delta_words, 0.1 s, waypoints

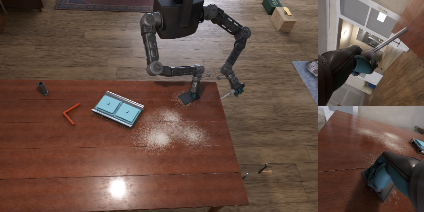R 408 1421 1156, 24 96 -13, -48 0 -88, 0, tips 18 37 105, 19 54 107, 6 43 71, -10 40 63. L 702 1299 1095, 56 72 -40, -3 50 86, 0, tips 36 -61 104, 20 -34 73, 5 -33 72, -9 -30 66. Base. Camera 1419, 6 80 59, 100 -8 0

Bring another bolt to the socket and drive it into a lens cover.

R up 3 away 1 tipaway 0t500503499i500497499m500500498r500500498 L up 1 tipaway 0t499497499i501490484m500490485r498489489 B500500500
